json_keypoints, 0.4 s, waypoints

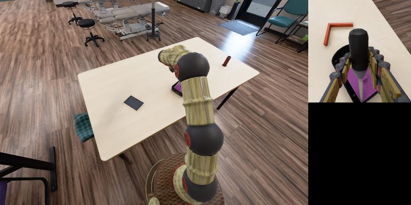R 741 -174 176, 6 -72 -69, -100 -9 1, 36. Base. Camera 52 182 793, 58 -8 -81, -13 -99 0
{"arm": {"points": [734.0, -87.5, 258.9, 768.8, -171.6, 175.9, 713.4, -176.7, 176.4]}, "base": [0.0, 0.0, 0.000]}

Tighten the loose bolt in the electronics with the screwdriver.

{"arm": {"points": [733.2, -93.5, 277.2, 750.2, -182.2, 197.5, 730.3, -183.9, 197.6]}, "base": [0.0, 0.1, 0.000]}
